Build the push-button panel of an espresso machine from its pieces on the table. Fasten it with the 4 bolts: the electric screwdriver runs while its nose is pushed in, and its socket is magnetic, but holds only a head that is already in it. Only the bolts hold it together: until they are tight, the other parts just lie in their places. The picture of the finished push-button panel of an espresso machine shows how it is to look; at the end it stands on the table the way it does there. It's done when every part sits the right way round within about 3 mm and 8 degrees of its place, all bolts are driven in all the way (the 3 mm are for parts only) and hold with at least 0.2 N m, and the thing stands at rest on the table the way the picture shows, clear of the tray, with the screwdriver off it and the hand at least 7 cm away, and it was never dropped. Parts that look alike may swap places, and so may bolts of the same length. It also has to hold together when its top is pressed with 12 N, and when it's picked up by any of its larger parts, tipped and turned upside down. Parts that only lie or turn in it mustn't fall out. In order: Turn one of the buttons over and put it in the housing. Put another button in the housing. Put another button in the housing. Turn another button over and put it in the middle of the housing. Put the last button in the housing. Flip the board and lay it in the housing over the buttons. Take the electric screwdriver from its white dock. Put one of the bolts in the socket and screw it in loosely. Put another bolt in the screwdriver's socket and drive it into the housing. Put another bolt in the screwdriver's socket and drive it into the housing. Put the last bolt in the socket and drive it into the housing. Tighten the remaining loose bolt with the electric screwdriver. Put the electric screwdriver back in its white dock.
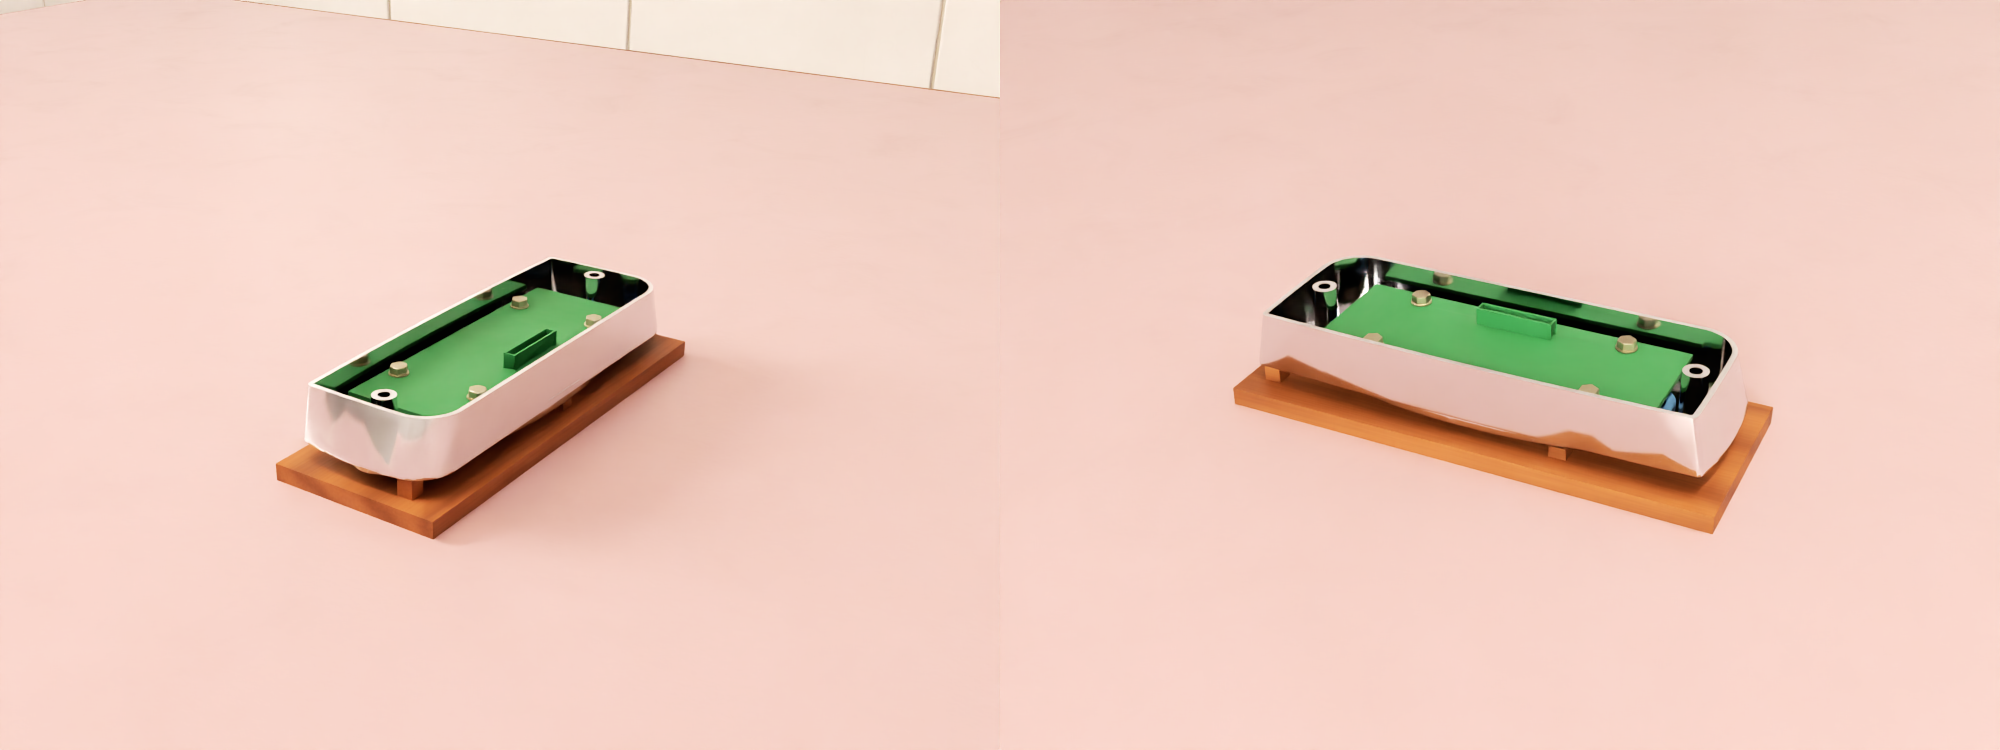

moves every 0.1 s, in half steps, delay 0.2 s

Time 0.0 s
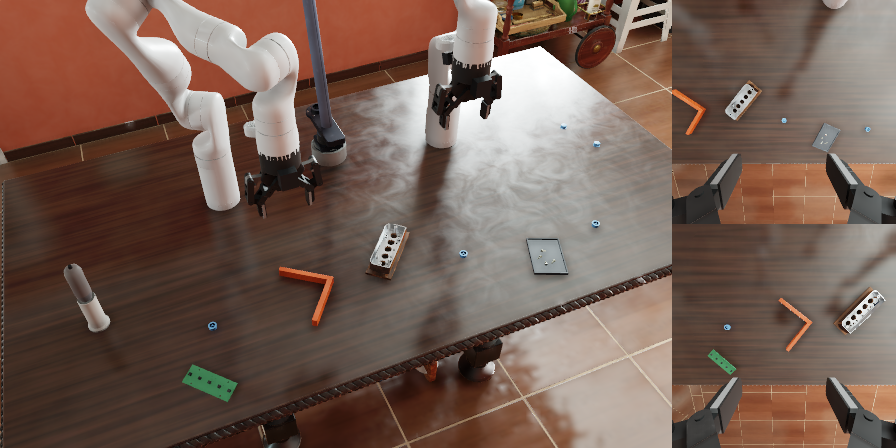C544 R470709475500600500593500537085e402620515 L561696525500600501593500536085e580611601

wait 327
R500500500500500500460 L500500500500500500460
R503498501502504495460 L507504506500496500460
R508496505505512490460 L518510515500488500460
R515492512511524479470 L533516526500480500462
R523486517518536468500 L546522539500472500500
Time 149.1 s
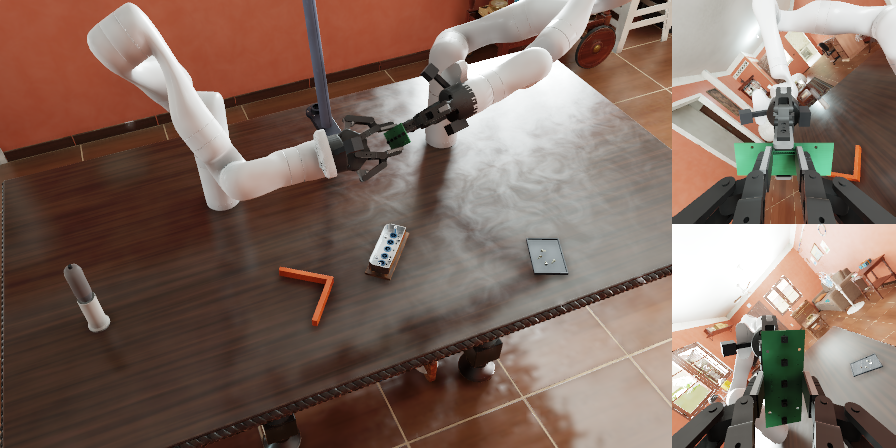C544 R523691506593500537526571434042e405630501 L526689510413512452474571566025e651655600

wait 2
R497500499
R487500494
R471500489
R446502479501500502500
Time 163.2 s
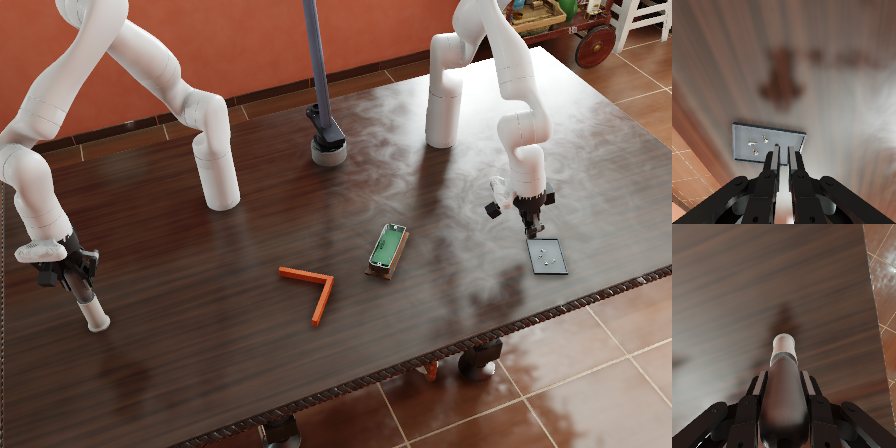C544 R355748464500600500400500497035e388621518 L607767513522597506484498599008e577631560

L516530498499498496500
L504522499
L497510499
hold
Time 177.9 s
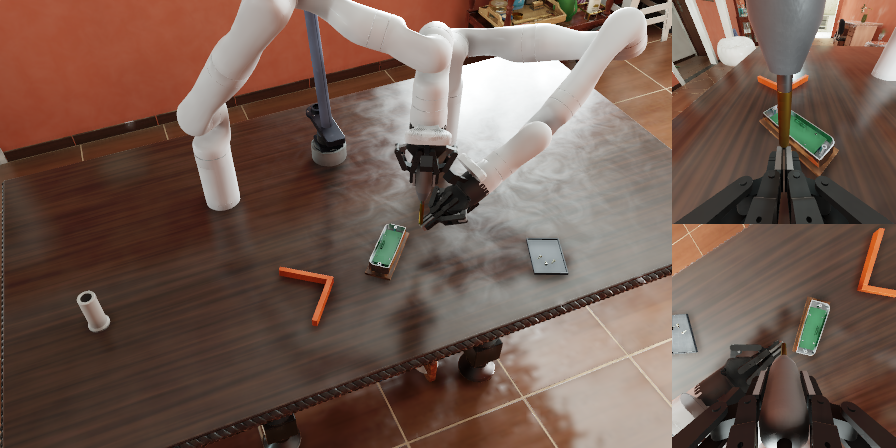C544 R540728517500600499400500507035e466628531 L544764518421547461455500590001e660684590

R500498500500460500500
R500498500500460500500
R501498502500462500500
R500498500500462500500
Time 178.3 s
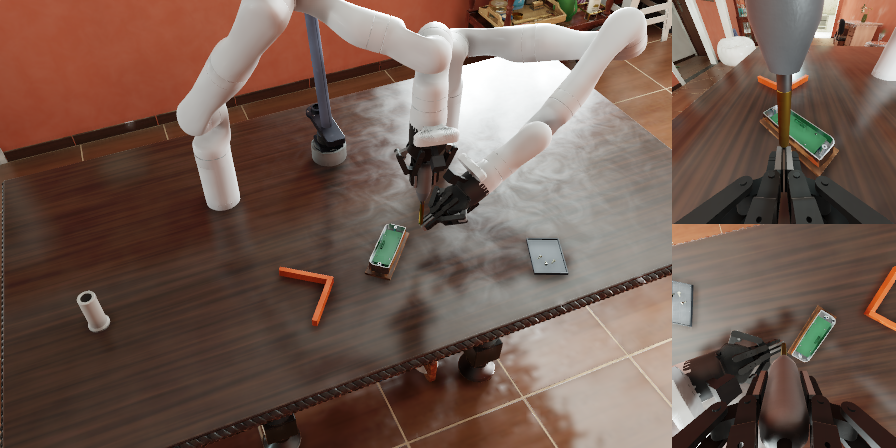C544 R540728517500600500402500478035e465629528 L544764518421546460455500590001e660684590

R501498502500462500500
R500498500500462500500
R500498500502462499500
R500498500502466499500
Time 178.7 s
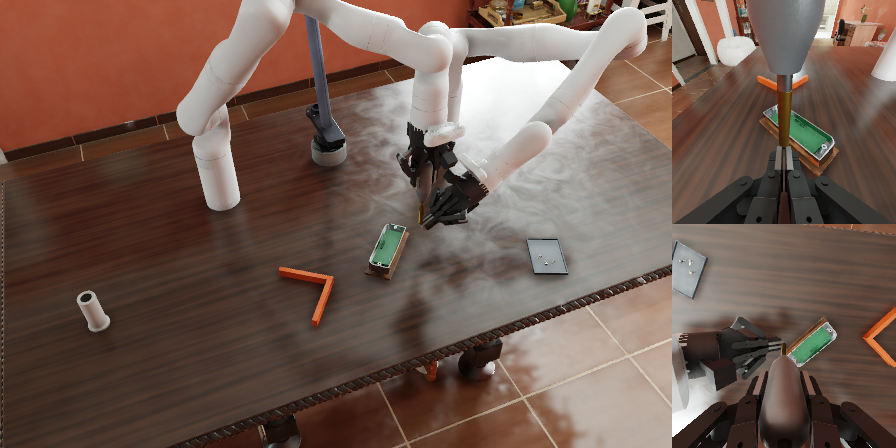C544 R540728517500600499413500451035e464629526 L544764518421546461455500590001e660684590

R502498499502480499500
R501498502
hold
R500498500500500500500 L500500500500500500494
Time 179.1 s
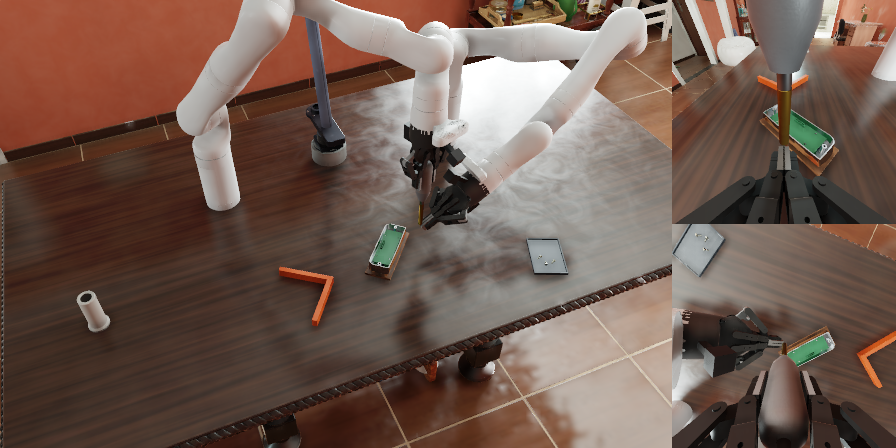C544 R540728516500600500424500435035e464630524 L544764518421547460455500590000e660684590

hold
hold
R500498500
hold
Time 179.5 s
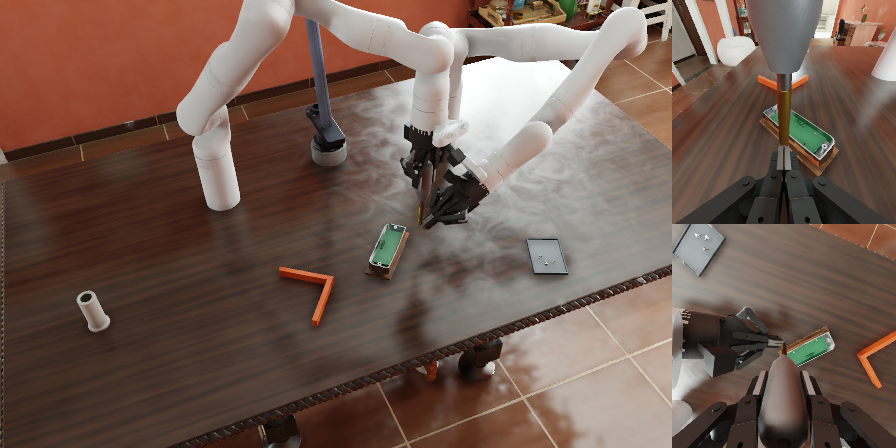C544 R540728516500600500424500435035e465630524 L544764518421547461455500590000e660684590

L500498500
hold
L500500500
hold
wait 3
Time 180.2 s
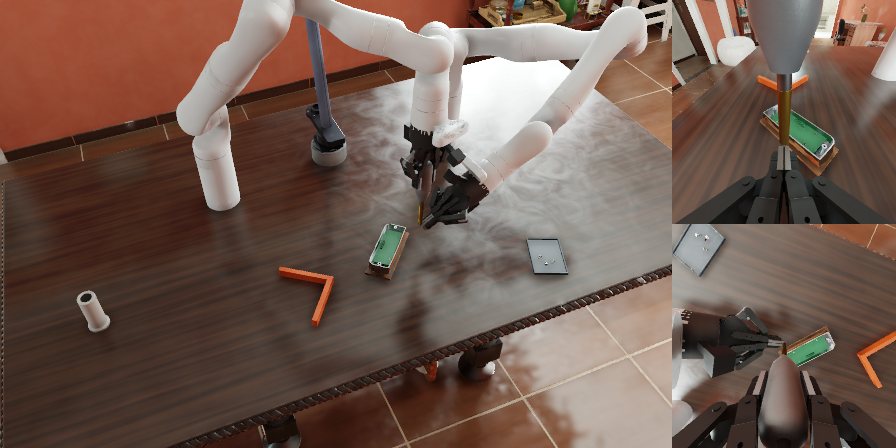C544 R540728516500600500424500435035e464630524 L544764518421547460455500590000e660683590

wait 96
L500500500500500500514
L500500500500500500510
hold
hold
hold
hold
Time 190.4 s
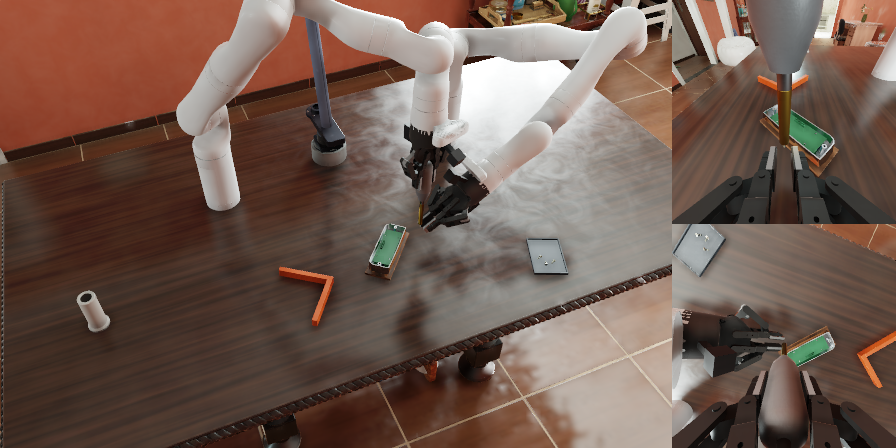C544 R540728516500600500424500435035e464630524 L544764518421547460455500590009e660683590

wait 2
L505500502
L515496507
L534492517503498501500
L559488527509496501500
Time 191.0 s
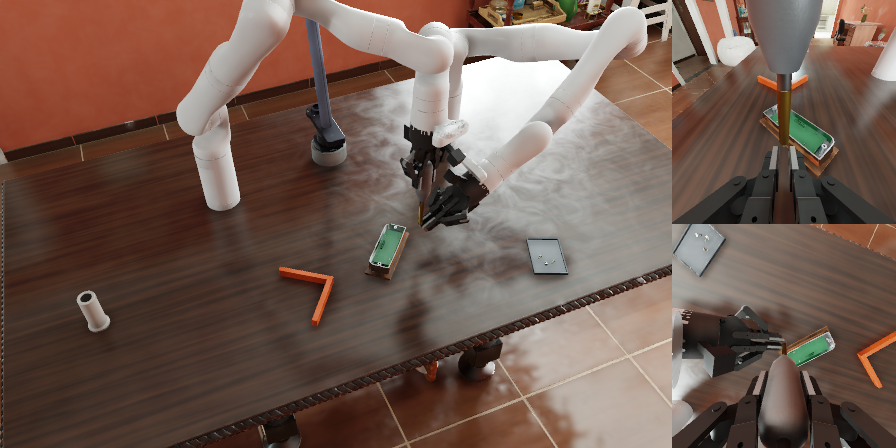C544 R540728516500600500424500435035e464630524 L544764519421546461455500590010e660683590

R500494500 L575486530520490503500
R499484498 L576490517537478508500
R492480495 L566494506551470511500
R473490491500498500500 L554496495555466512500e426388465
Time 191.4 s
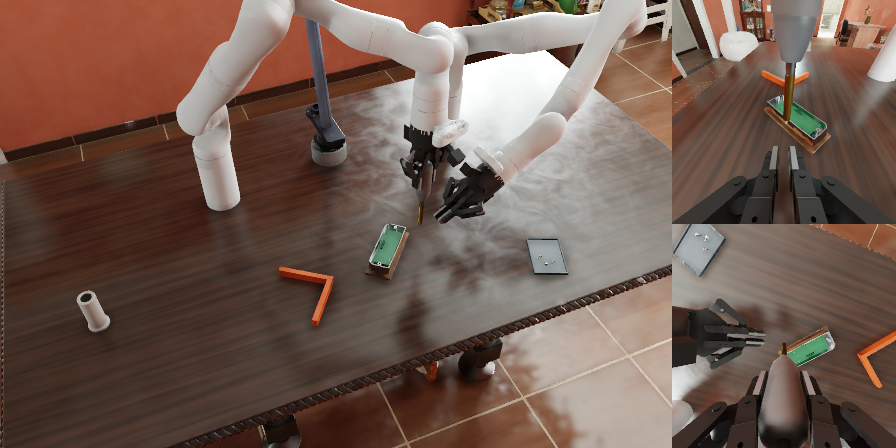C544 R540728516500600500424500435035e464630524 L555761523422549461452493587010e660673600

R456504484500496500500 L543496491553466511503e407390444
R446512481499496498500 L533496486546468509500
R444510480499496498500 L529498485541470506500e432440459
R444512480500496500500 L523502487538470505496
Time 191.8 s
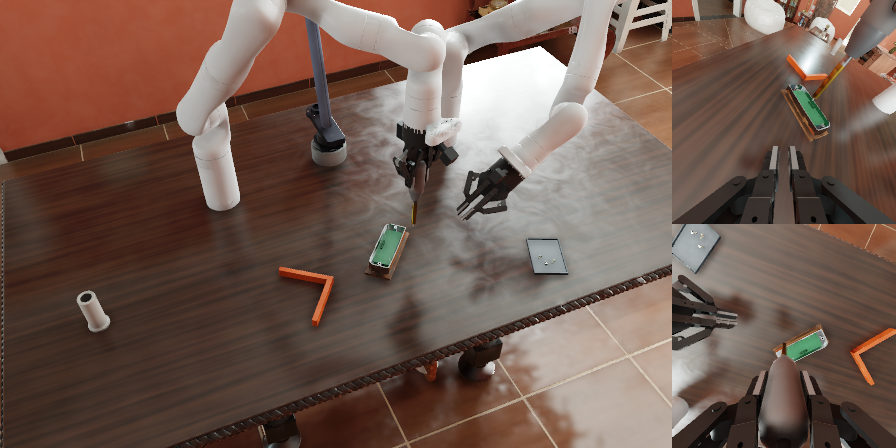C544 R535726514500600500425500434035e460628524 L567760523427557463435459564010e646651595

R443512478500496500500 L523500487538470505500
R443512478500496500500 L524502489536470506500
R453514481500496500500 L524500489534470505500
R463518486500496500500 L522502490534470505500
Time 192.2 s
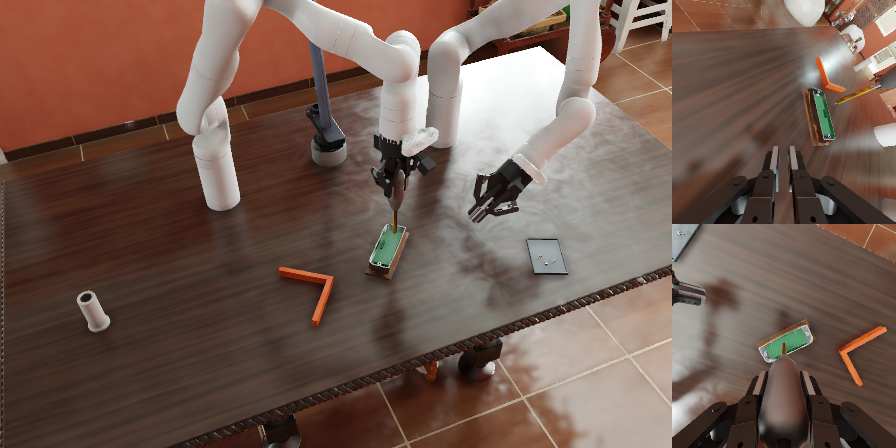C544 R523729510501600500427500432035e450623524 L573760520432565465426441533007e633641588

R471518489 L523502487534468505500
R480518492 L522502490533468503500
R492518496 L526502489531468504500
R497518499 L523500492531468504500
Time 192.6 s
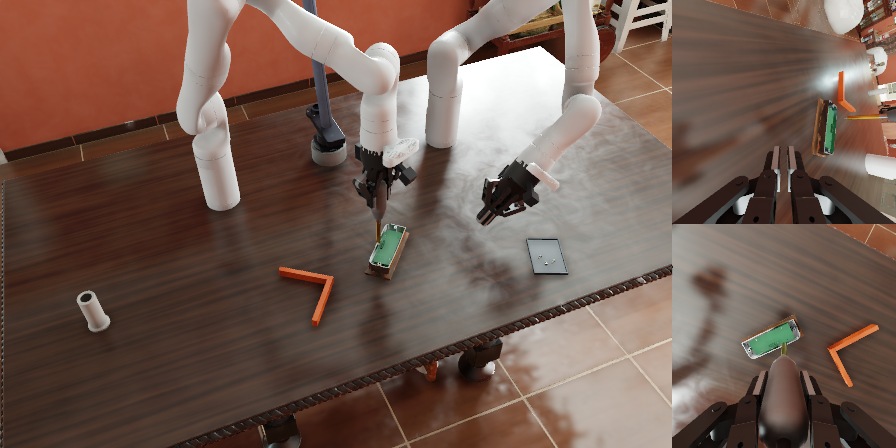C544 R514733507501600500429500430035e444621523 L578761518437571467425434500007e624636583

L524502491531466504500
R500502500 L522500490529466502500
L526502489530464502500
L526502489532460501500e440488464
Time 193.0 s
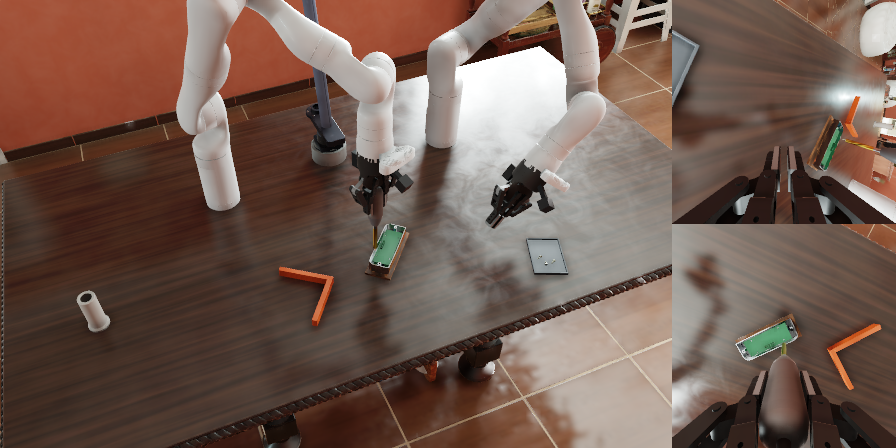C544 R513737507501600500429500430035e444621522 L583761516443577470431436467007e616632579

L527502488533456503500e425490453
L529500487533454503500e423496452
L531500486532454501500e425502451
L529502485530454500500e425506453
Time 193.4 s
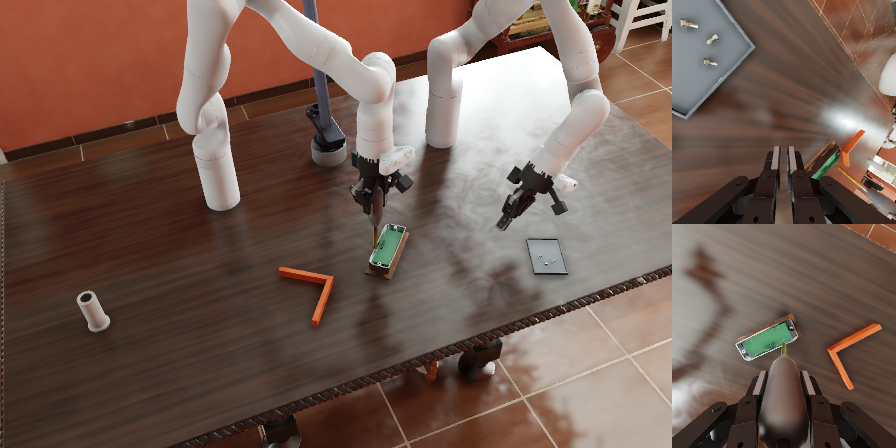C544 R513737507501600500429500430035e444621522 L589761513450582473447446435007e605630573

L527502488530454500500e427512452
L529502487528452500500e428518450
L529500487527452499500e429524451
L530504489527452499500e430532449
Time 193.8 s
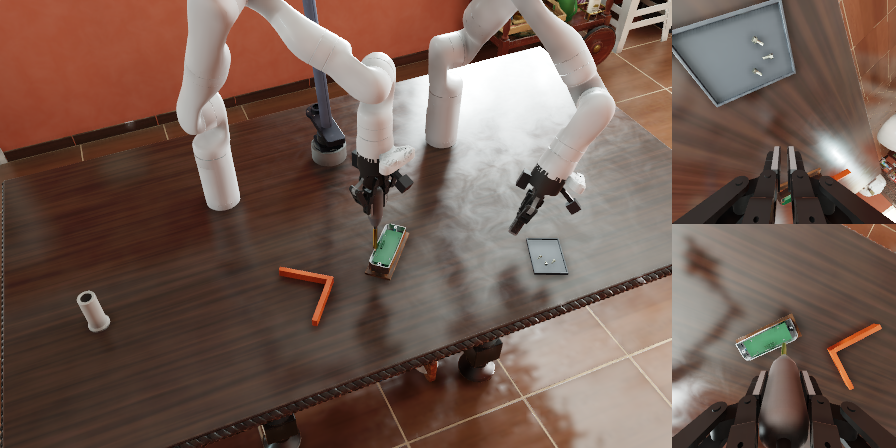C544 R513737507501600500429500430035e444621522 L595761511458588476475464410007e589631563

L527504488525450499500e432538448
L529504487523450498500e434544447
L527506488523450498500e436554447
L529516487522448496500e436568442
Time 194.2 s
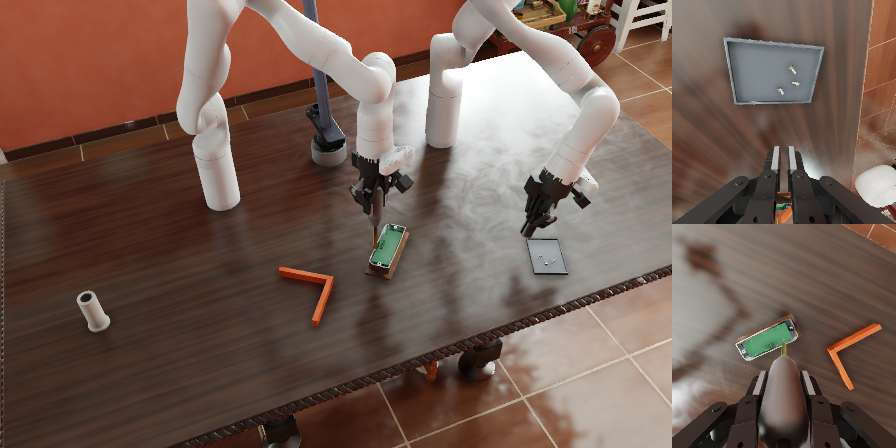C544 R513737507501600500429500430035e444621522 L602761508467592480510482402007e574638552

L527528488520450497500e444578440
L520538491514462497500
L514546497508476499500
L506544500504490499500e499534479
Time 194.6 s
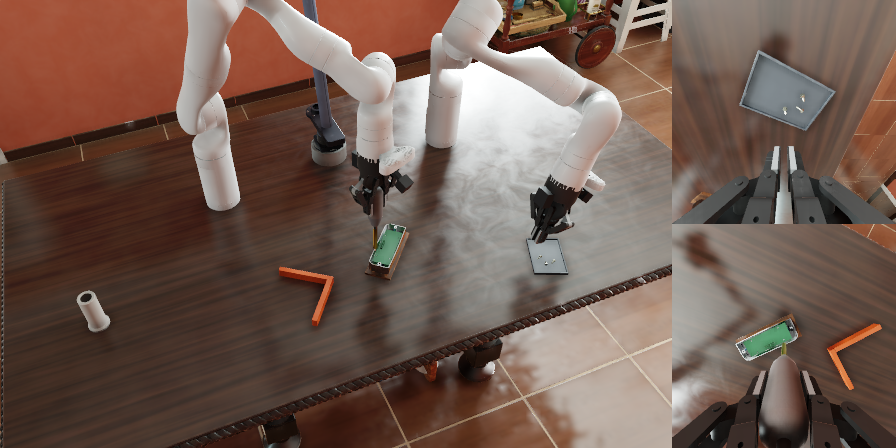C544 R513737507501600500429500430035e444621522 L608764505476596484545497411007e561651541

L503534501502496499500
L498516501
hold
L500500500
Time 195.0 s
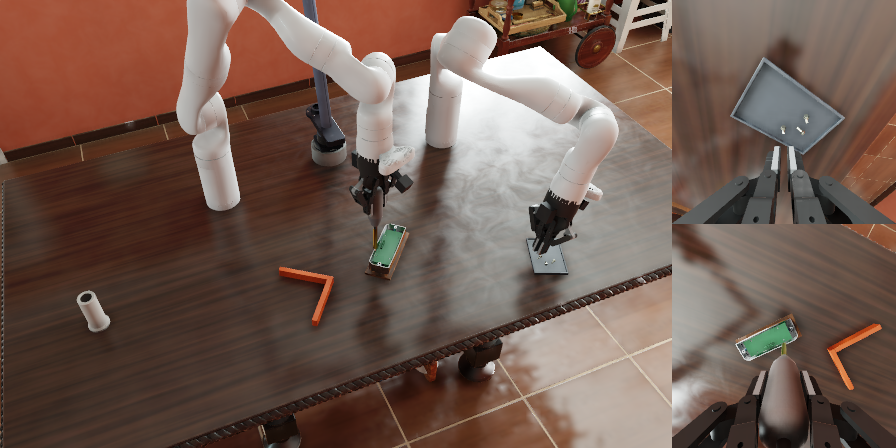C544 R513737507501600500429500430035e444621522 L609772505478597486555500417007e560658536

hold
hold
hold
hold
hold
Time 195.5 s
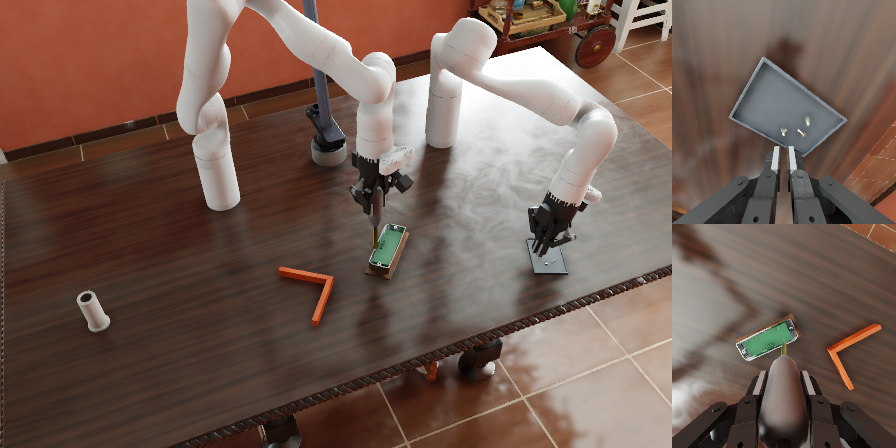C544 R513737507501600500429500430035e444621522 L609773505478597486555500417007e560659536

hold
hold
hold
hold
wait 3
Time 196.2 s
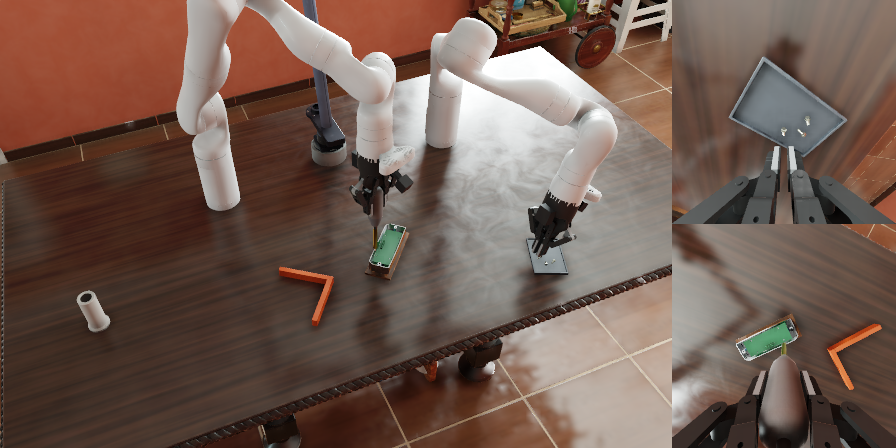C544 R513737507501600500429500430035e444621522 L609773505479597486555500417007e560659536

hold
hold
hold
hold
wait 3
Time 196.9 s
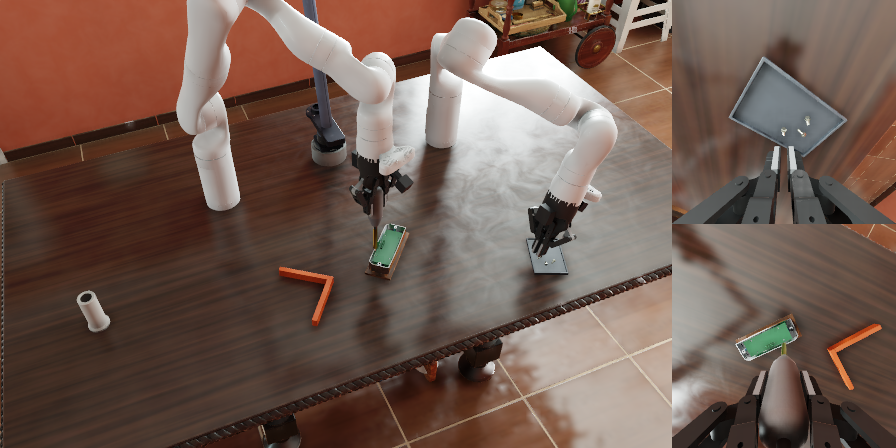C544 R513737507501600500429500430035e444621522 L609773505479597486555500417007e560659536

hold
hold
hold
hold
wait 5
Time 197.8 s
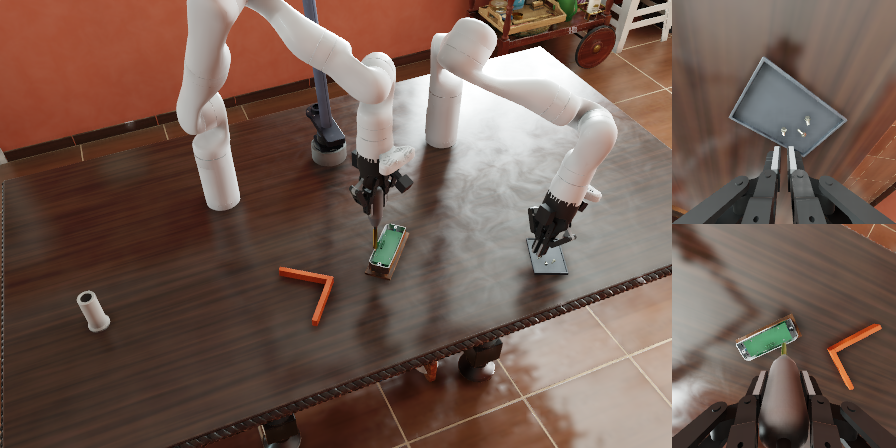C544 R513737507501600500429500430035e444621522 L609773505479597486555500417007e560659536

hold
hold
hold
hold
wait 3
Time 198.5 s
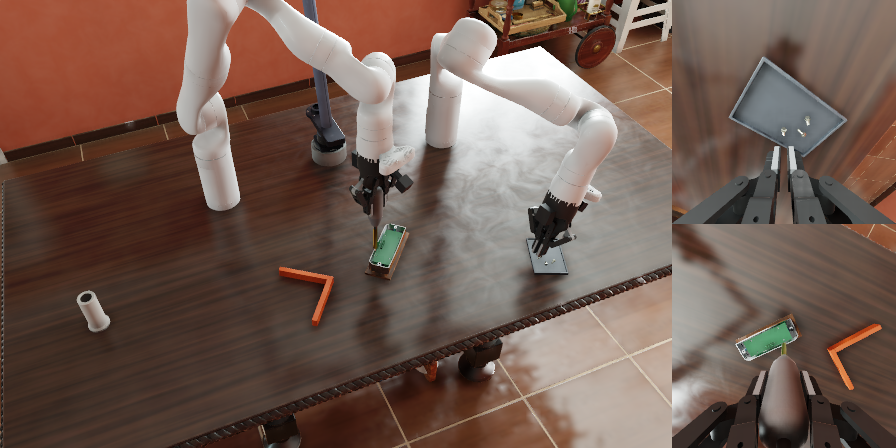C544 R513737507501600500429500430035e444621522 L609773505479597486555500417007e560659536

hold
hold
hold
hold
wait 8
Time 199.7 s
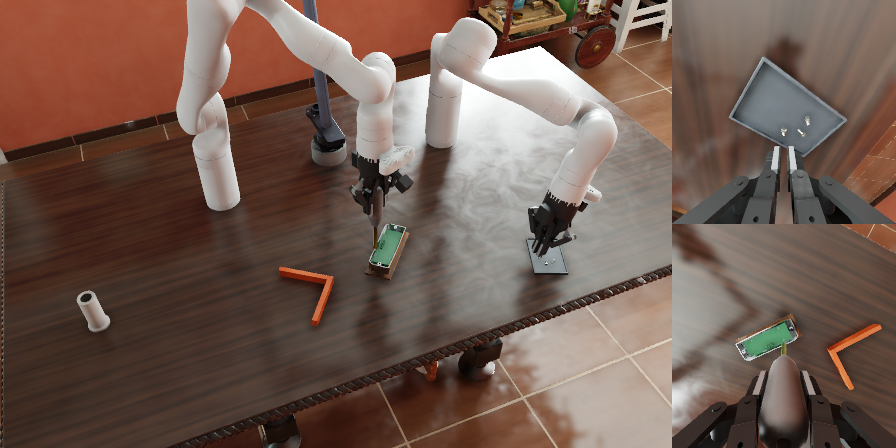C544 R513737507501600500429500430035e444621522 L609773505479597486555500417007e560659536

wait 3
R502500499
R502504499
R504508499
R504508499
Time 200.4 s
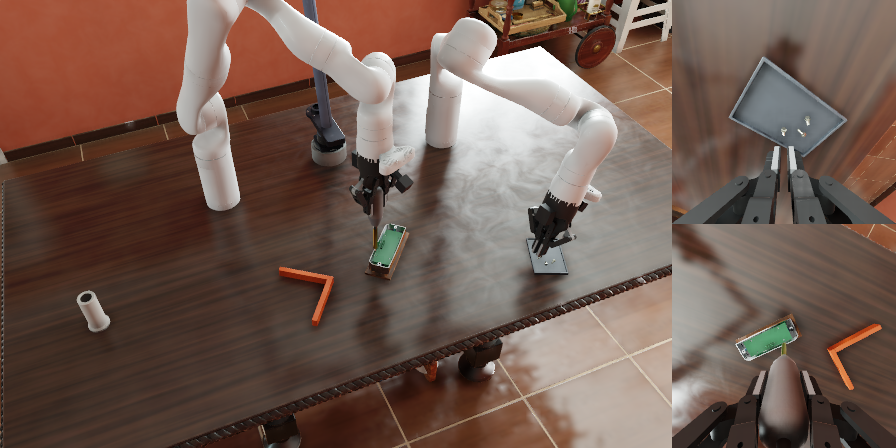C544 R513737507501600500429500430035e444621522 L609773505479597486555500417007e560659536

R504508499
R502508499
R500508500
R499506498
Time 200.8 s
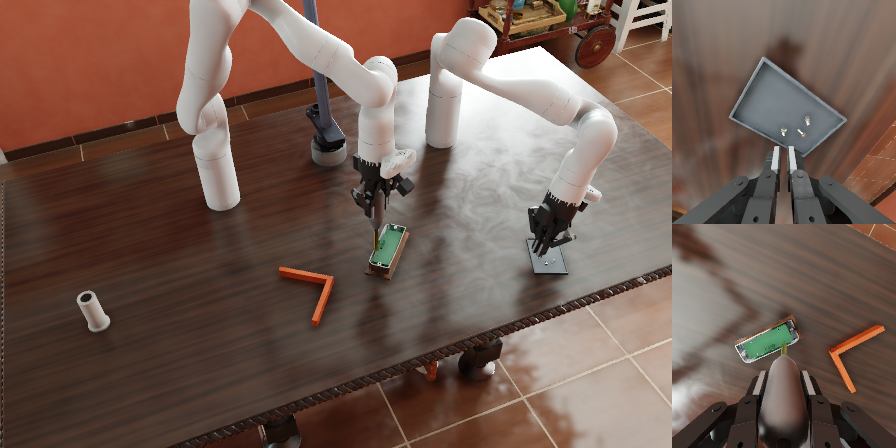C544 R514739506501600500429500430035e445622522 L609773505479597486555500417007e560659536

R499504498
R500502500
R500502500
R500502500
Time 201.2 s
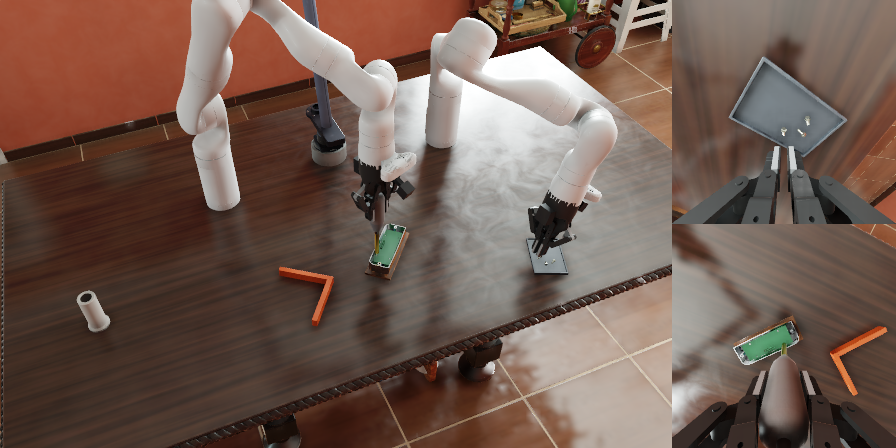C544 R514741506501600500429500430035e446623521 L609773505479597486555500417007e560659536

R500504500
R500502500
R500502500
R500502500
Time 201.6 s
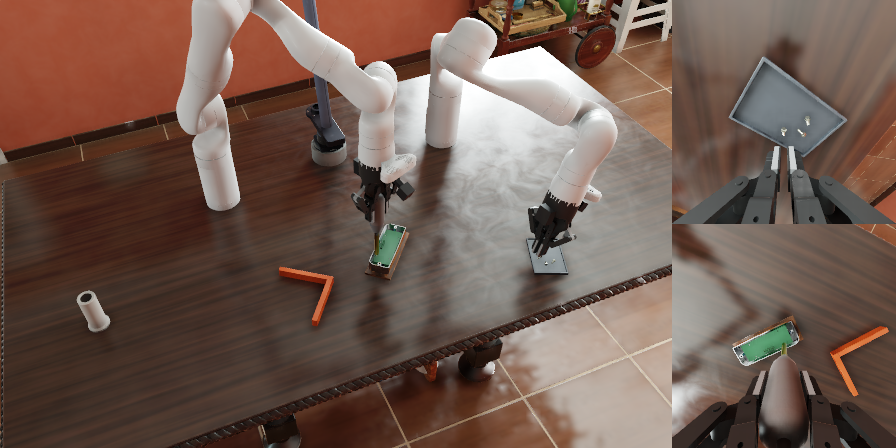C544 R514742506501600500429500430035e446623521 L609773505479597486555500417007e560659536

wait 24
R500502500
R500506500
R500510500
R498512501
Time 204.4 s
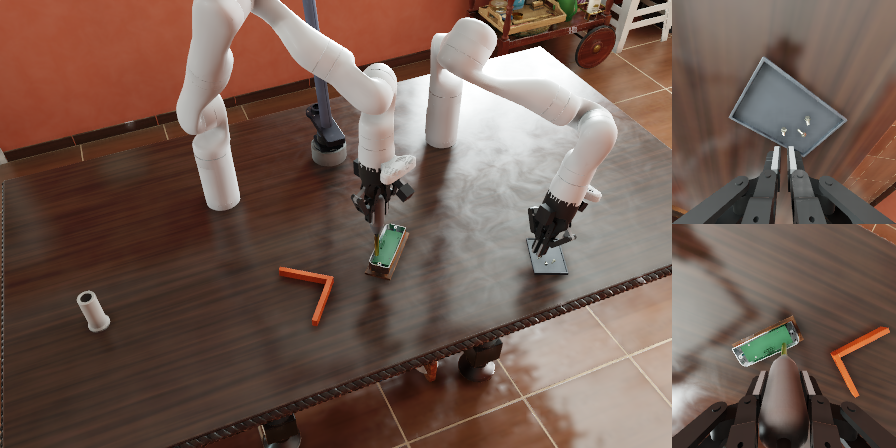C544 R514742506501600499429500430035e447623521 L609773505479597486555500417007e560659536

hold
hold
hold
hold
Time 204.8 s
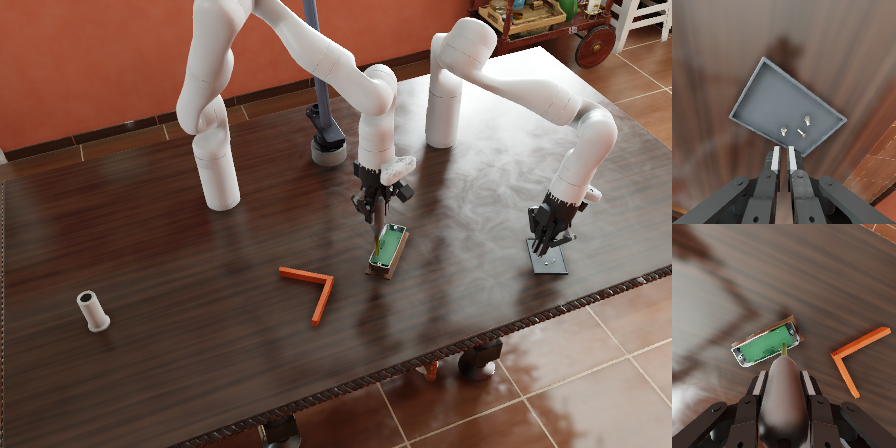C544 R514743506501600499429500430035e447623520 L609773505479597486555500417007e560659536

hold
hold
hold
hold
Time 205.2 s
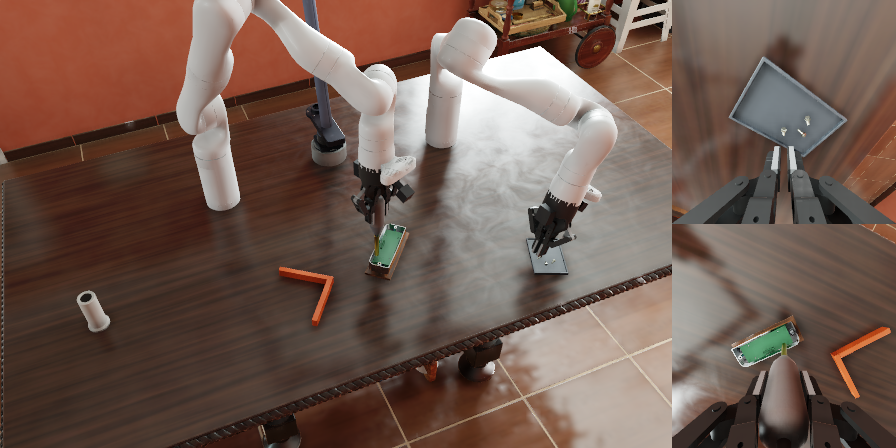C544 R514743506501600499429500430035e447623520 L609773505479597486555500417007e560659536

hold
hold
R500506500
hold
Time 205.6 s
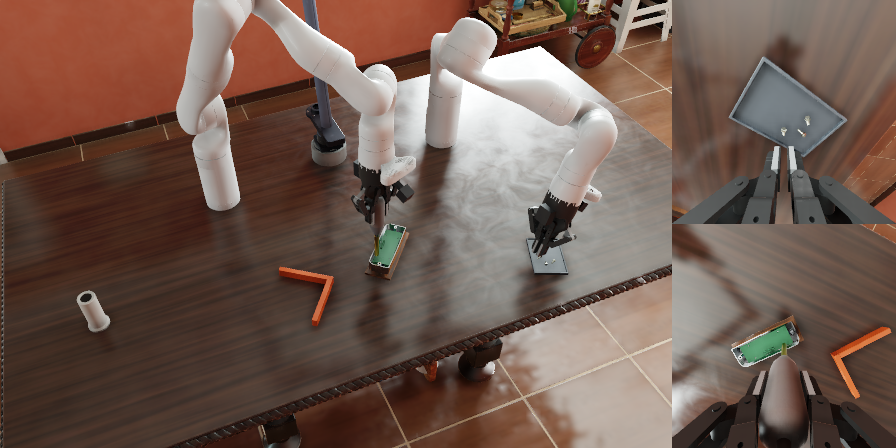C544 R514743506501600499429500430035e447623520 L609773505479597486555500417007e560659536

hold
hold
R498504501
R500502500
